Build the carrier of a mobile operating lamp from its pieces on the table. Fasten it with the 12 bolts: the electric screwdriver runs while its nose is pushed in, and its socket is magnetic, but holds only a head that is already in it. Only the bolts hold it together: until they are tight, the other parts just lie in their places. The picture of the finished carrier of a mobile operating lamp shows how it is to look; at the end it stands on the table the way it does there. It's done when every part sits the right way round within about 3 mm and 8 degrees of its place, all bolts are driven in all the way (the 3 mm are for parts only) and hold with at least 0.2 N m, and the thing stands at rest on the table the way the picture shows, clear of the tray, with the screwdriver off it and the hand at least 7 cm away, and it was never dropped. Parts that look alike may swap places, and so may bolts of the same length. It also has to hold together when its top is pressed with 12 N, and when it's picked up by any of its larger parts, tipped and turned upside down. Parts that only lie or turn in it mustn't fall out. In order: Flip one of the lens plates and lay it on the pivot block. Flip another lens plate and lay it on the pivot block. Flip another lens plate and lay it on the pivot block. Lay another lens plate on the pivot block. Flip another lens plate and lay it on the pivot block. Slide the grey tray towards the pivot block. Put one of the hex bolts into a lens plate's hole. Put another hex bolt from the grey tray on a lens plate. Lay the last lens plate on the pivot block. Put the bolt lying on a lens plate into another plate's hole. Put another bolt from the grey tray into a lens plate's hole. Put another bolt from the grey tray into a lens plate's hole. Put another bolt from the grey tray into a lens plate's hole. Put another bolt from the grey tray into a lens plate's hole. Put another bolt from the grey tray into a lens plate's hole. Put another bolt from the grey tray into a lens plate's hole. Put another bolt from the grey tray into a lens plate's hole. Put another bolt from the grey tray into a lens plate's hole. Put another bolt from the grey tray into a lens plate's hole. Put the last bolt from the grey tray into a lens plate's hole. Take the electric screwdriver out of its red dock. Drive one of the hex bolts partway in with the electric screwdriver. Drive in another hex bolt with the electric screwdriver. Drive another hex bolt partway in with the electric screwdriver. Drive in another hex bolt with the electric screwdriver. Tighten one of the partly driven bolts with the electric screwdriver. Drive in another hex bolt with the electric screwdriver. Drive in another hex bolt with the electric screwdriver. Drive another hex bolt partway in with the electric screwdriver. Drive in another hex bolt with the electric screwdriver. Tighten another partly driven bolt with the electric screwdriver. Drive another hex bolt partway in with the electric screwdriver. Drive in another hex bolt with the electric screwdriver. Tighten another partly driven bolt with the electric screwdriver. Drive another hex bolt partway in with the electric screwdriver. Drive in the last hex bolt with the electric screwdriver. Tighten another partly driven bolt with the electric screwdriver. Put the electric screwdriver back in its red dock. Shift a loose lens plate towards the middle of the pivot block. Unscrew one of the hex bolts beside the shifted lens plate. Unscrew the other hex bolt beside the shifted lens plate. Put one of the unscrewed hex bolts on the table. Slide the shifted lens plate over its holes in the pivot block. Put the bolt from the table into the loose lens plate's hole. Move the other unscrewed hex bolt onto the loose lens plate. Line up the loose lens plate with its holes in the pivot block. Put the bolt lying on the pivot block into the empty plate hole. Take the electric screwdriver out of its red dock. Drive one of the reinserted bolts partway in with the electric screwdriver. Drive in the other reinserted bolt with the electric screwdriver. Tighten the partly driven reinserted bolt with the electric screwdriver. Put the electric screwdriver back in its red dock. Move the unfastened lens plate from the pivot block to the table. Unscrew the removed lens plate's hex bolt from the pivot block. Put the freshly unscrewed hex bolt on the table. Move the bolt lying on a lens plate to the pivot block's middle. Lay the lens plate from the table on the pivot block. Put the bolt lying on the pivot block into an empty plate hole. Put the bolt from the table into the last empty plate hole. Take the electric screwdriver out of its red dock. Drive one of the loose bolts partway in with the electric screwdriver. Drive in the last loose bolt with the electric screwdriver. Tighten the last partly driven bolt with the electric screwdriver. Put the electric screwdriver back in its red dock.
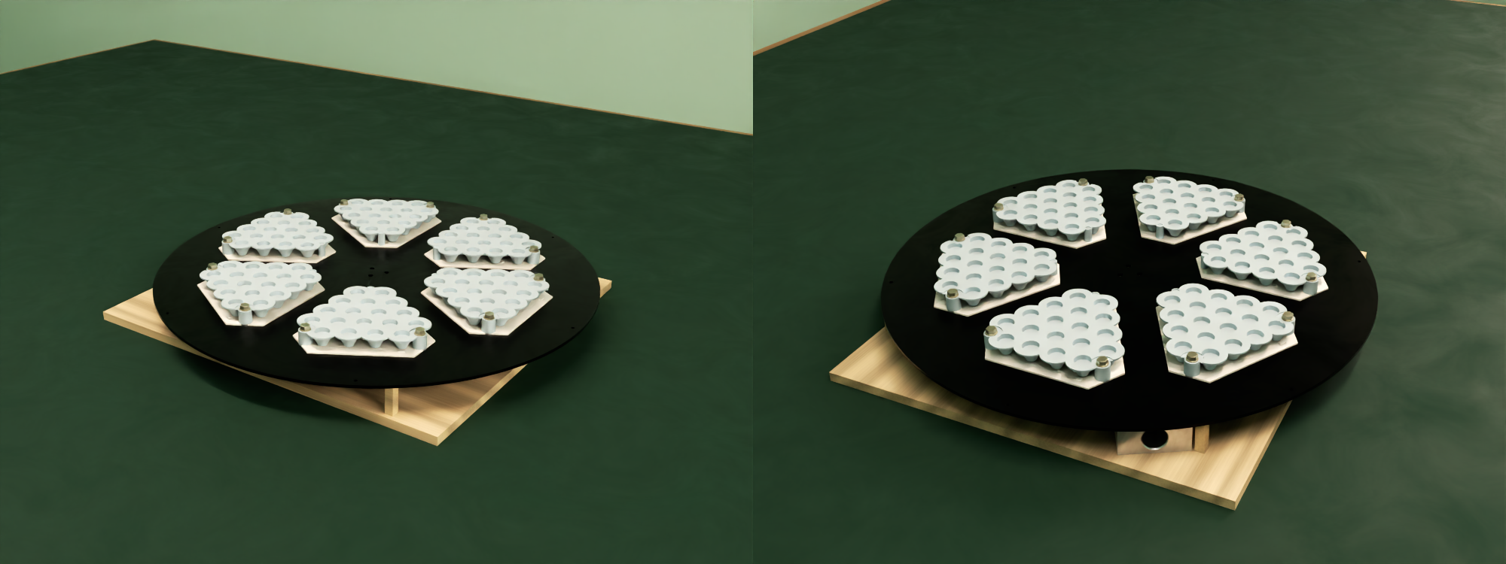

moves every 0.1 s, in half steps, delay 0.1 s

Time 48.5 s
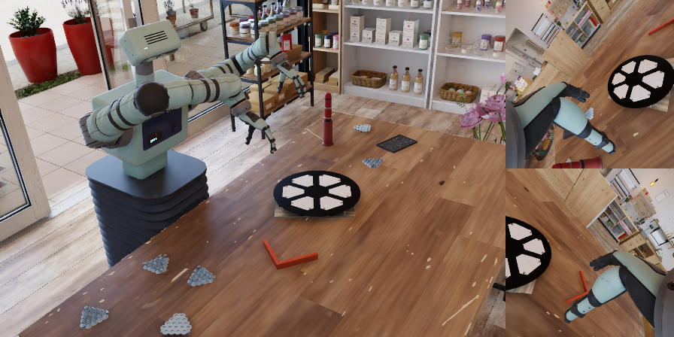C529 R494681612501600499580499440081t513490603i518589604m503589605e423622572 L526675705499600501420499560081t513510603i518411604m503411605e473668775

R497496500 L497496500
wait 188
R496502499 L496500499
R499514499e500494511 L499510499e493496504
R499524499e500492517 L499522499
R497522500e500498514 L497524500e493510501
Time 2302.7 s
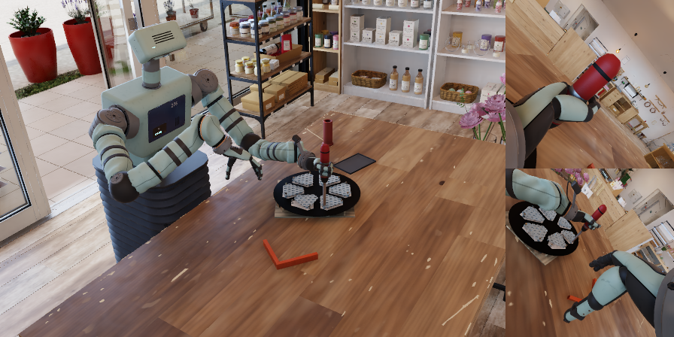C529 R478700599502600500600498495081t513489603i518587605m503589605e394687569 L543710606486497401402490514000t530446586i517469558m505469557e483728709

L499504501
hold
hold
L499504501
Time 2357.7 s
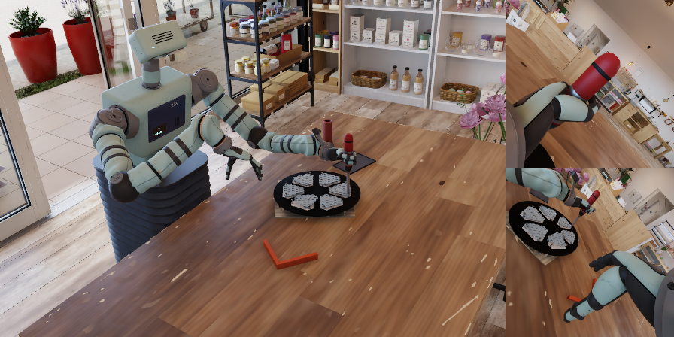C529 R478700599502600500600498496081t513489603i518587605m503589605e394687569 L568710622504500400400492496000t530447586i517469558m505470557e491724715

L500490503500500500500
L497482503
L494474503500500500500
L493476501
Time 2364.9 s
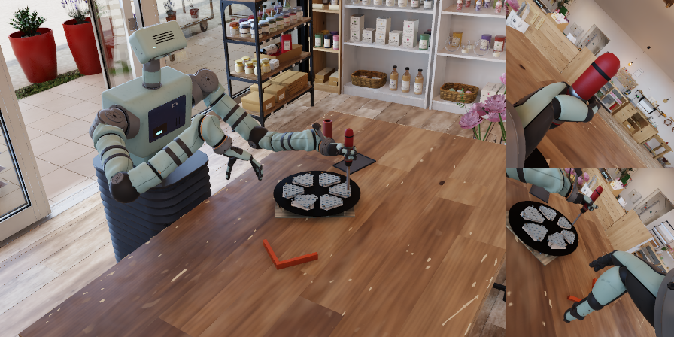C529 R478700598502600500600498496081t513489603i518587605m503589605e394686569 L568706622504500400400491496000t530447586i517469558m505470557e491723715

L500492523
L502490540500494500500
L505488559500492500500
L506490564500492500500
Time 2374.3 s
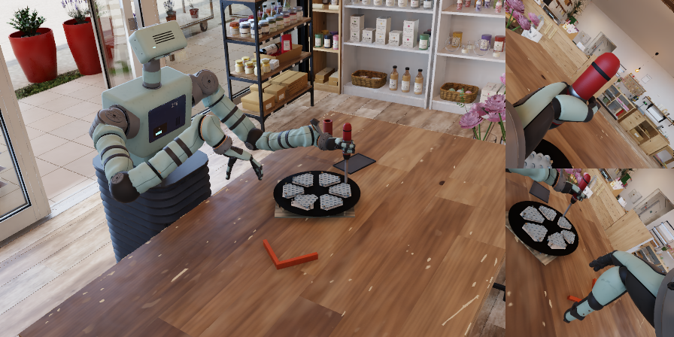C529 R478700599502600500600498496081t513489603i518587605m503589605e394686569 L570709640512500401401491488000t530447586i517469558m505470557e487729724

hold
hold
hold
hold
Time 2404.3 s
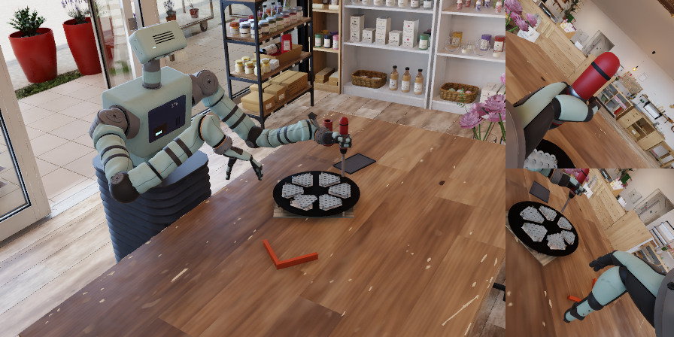C529 R478700599502600500600498496081t513489603i518587605m503589605e394686569 L566704647507500400401491493000t530447587i516470558m505470557e487730733

L484500524501508499500
L491502508t498497498
Lt499498499
L497494500
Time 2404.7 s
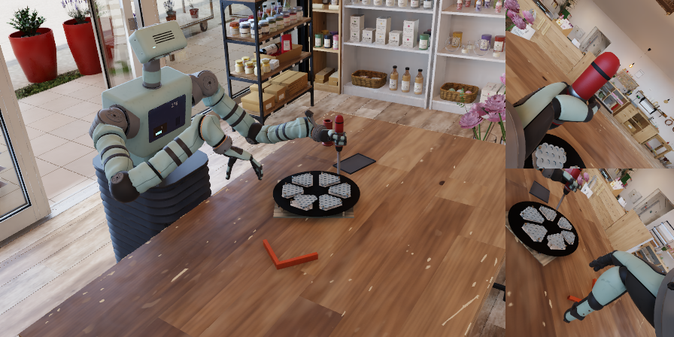C529 R478700599502600500600498495081t513489603i518587605m503589605e394686569 L564705650504500400400491496000t529447586i516469558m505470557e487730739

hold
hold
hold
hold
hold
Li502492489
hold
hold
hold
hold
hold
hold
hold
Li501492488
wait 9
Li501492489
hold
hold
hold
hold
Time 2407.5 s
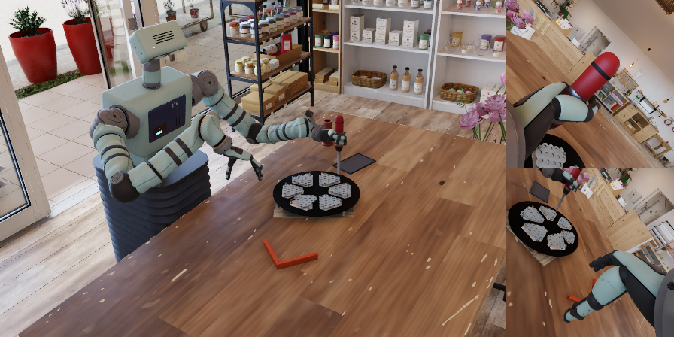C529 R478700599502600500600498496081t513489603i518587605m503589605e394686569 L564705650503500400400491497000t530447586i517470558m505470557e487730739

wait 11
Li502492489
hold
hold
hold
hold
Li501492489
hold
L499498501
L499500501
L499502501
L499504501
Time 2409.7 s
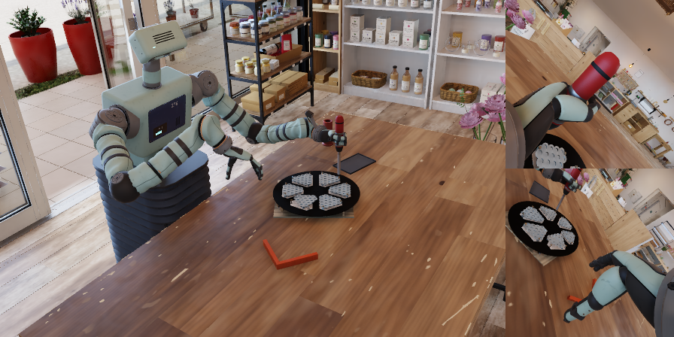C529 R478700599502600500600498495081t513489603i518587605m503589605e394686569 L564706650503500400400491497000t530447586i517470558m505470557e487730739

L499504499
L499504499
L497504500
L496504501
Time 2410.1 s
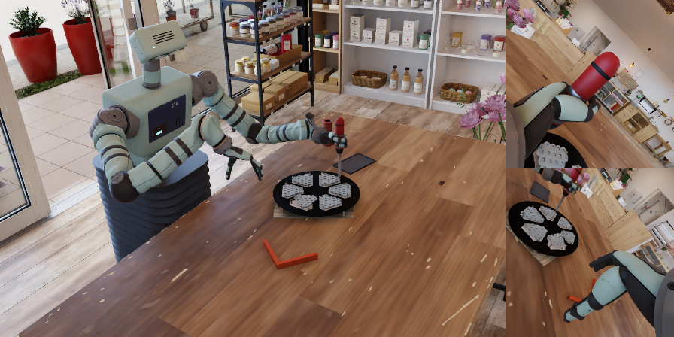C529 R478700599502600500600498496081t513489603i518587605m503589605e394686569 L565708650503500400400491497000t530447586i517470558m505470557e487730739

hold
L497494500
L499494501
hold
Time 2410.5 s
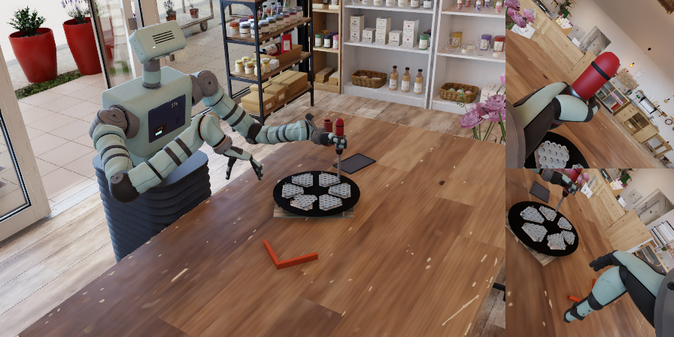C529 R478700599502600500600498495081t513489603i518587605m503589605e394686569 L564708650503500400400491497000t530447586i517470558m505470557e487730739

hold
hold
hold
L497496500
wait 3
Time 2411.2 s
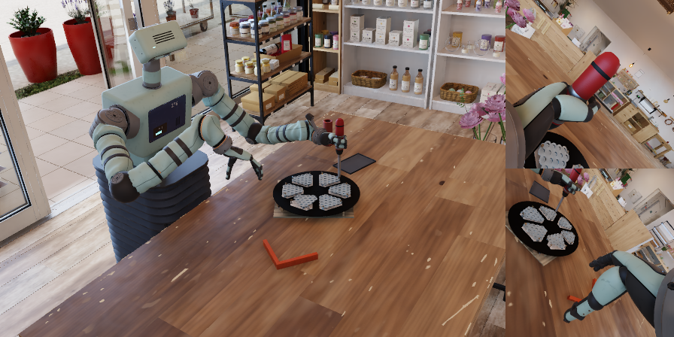C529 R478700599502600500600498495081t513489603i518587605m503589605e394686569 L564708650503500400400491497000t530447586i517470558m505470557e487730739

hold
hold
hold
hold
hold
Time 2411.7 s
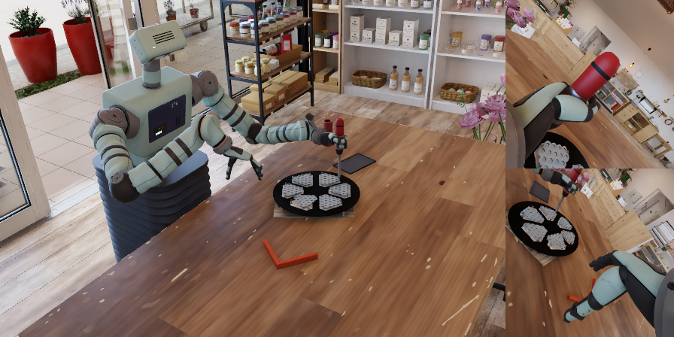C529 R478700599502600500600498496081t513489603i518587605m503589605e394686569 L564708650503500400400491497000t530447586i517470558m505470557e487730739

hold
hold
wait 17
L497496503
hold
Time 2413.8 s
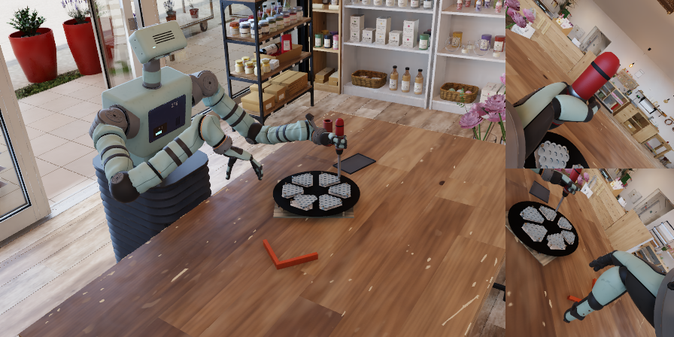C529 R478700599502600500600498495081t513489603i518587605m503589605e394686569 L564708650503500400400491497000t530447586i517470558m505470557e487730739

L497498503
L497500503
L497504503500500500500
L497508500
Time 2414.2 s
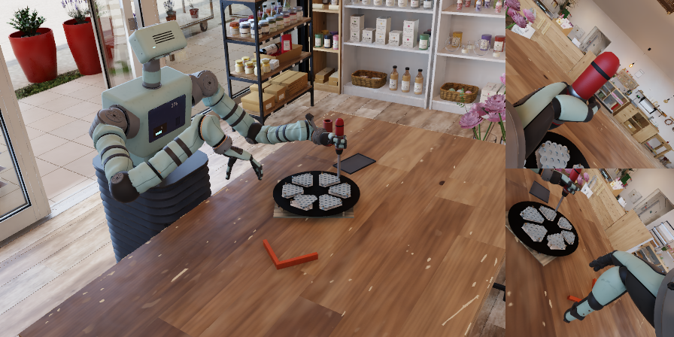C529 R478700599502600500600498495081t513489603i518587605m503589605e394686569 L564709650503500400400491497000t530447586i517470558m505470557e487730740

L497510500499500501500
L499508501
L499506501
L497506500
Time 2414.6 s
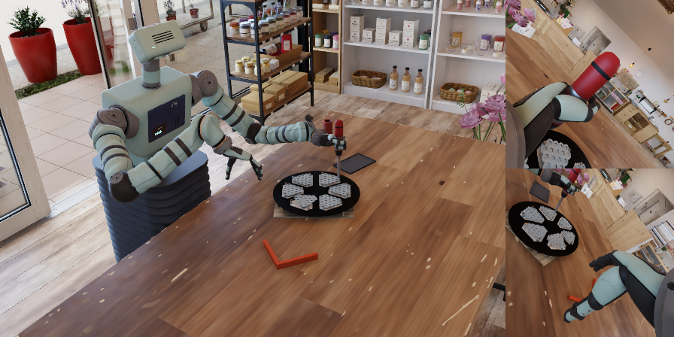C529 R478700599502600500600498495081t513489603i518587605m503589605e394687569 L564710650503500400400491497000t530447586i517470558m505470557e486730740

hold
hold
L500504500
Li501492490
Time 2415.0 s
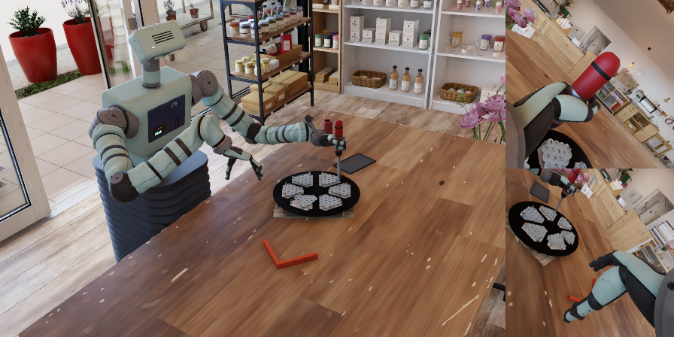C529 R478700599502600500600498495081t513489603i518587605m503589605e394687569 L564710650503501400400492497000t530447586i517470558m505470557e487730740

hold
L500504500
L501504501
hold
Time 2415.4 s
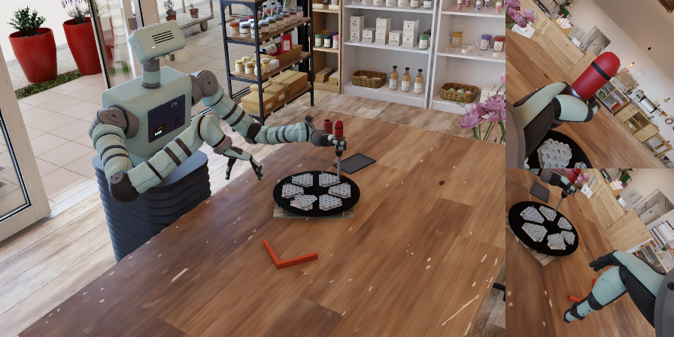C529 R478700599502600500600498496081t513489603i518587605m503589605e394687569 L564710650503501400400492497000t530447586i517470558m505470557e487730740

hold
hold
L499504501
hold
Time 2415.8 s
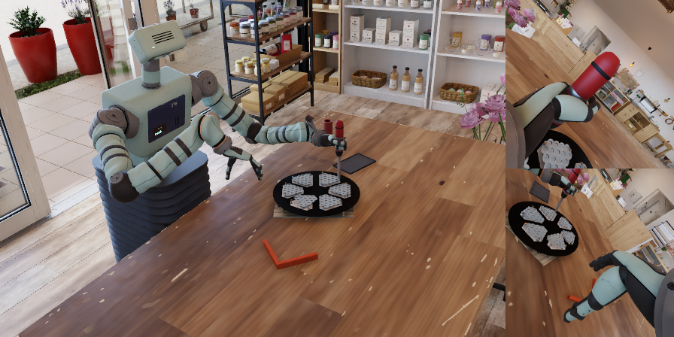C529 R478700599502600500600498495081t513489603i518587605m503589605e394687569 L564710650503500400400492497000t530447586i517470558m505470557e487730740

hold
L499506501
Li501492489
hold
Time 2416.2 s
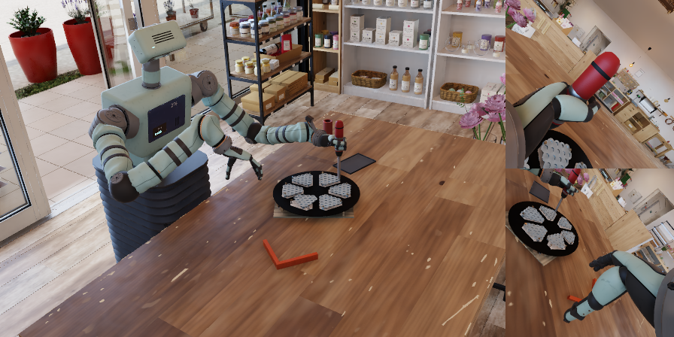C529 R478700599502600500600498495081t513489603i518587605m503589605e394687569 L564711650503500400400492497000t530447586i517470558m505470557e487730740

L500506500
hold
hold
hold
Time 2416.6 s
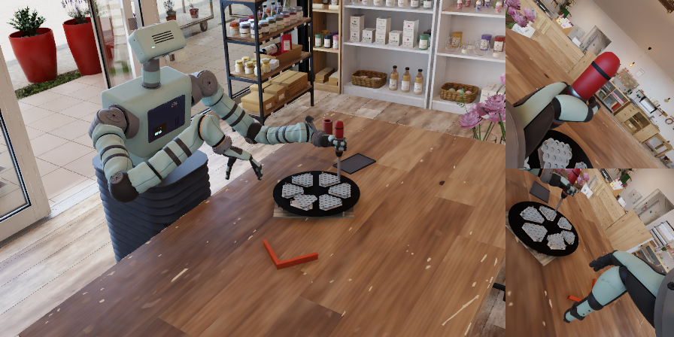C529 R478700599502600500600498495081t513489603i518587605m503589605e394687569 L564711650503501400400492497000t530447586i517470558m505470557e487730740

L499504501
hold
hold
hold
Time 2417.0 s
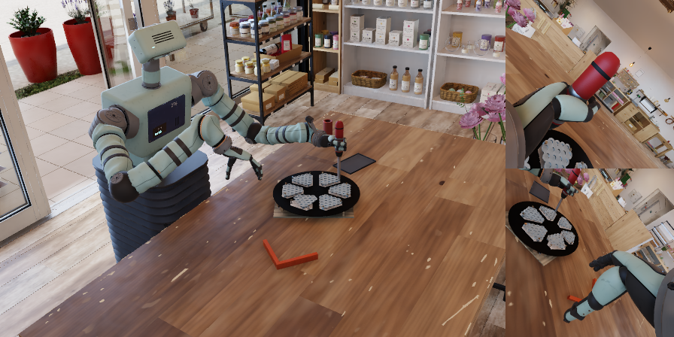C529 R478700599502600500600498496081t513489603i518587605m503589605e394687569 L564711650503501400400492497000t530447586i517470558m505470557e487730740

hold
hold
hold
L499498501
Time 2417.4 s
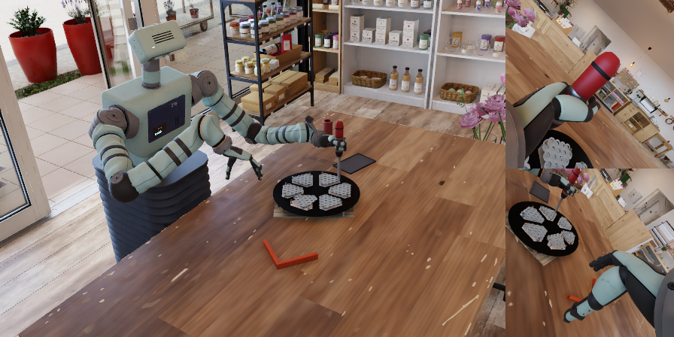C529 R478700599502600500600498496081t513489603i518587605m503589605e394687569 L564711650503501400400491497000t530447586i517470558m505470557e487730740

L499494501499500501500
L499492501
L500488503
L497484503
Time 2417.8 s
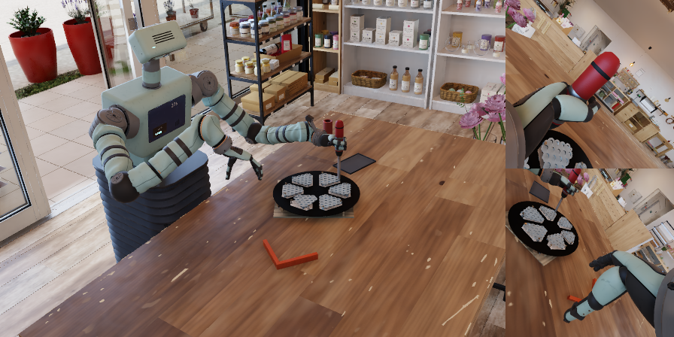C529 R478700598502600500600498495081t513489603i518587605m503589605e394687569 L564710650503501400400491497000t529447586i516470558m505470557e487730740

L496480501
L496484501
L497486500
hold
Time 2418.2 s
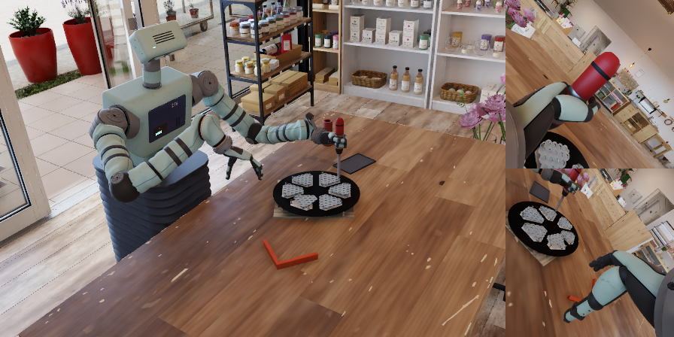C529 R478700599502600500600498496081t513489603i518587605m503589605e394686569 L564708650503500400400491497000t529447586i516470558m505470557e487730739

hold
hold
hold
hold
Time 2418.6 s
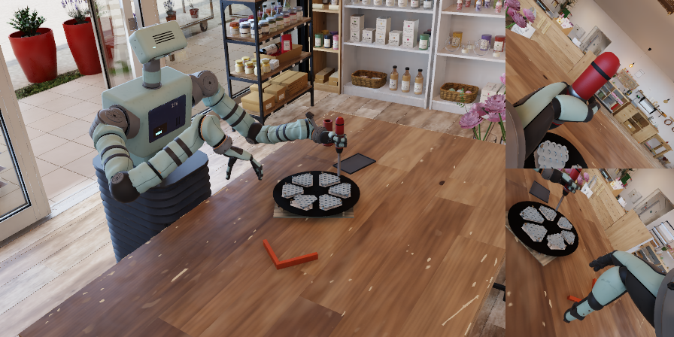C529 R478700599502600500600498496081t513489603i518587605m503589605e394686569 L564707650503500400400491497000t529447586i516470558m505470557e487730739

hold
hold
hold
hold
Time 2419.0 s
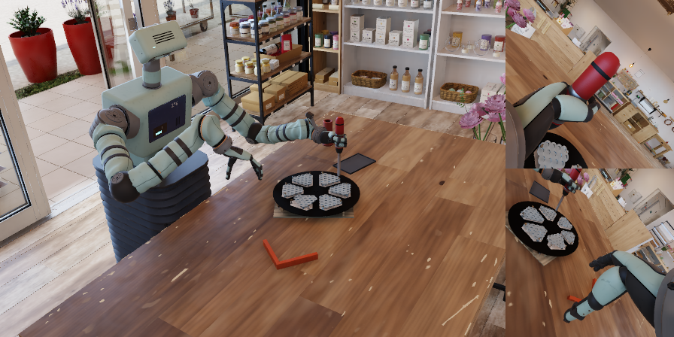C529 R478700599502600500600498495081t513489603i518587605m503589605e394686569 L564707650503500400400491497000t529447586i516470558m505470557e487730739

hold
hold
hold
hold
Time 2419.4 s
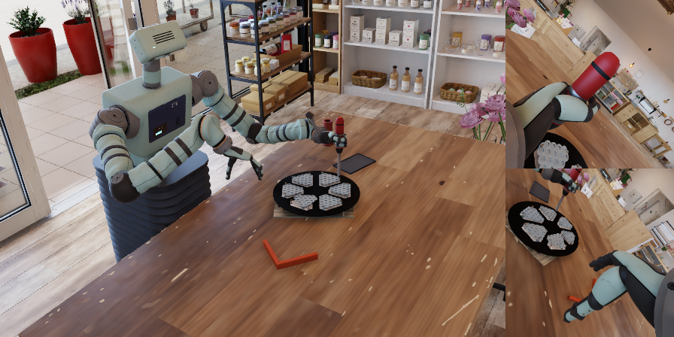C529 R478700599502600500600498496081t513489603i518587605m503589605e394686569 L564707650503500400400491497000t529447586i516470558m505470557e487730739

hold
hold
Li502492489
hold
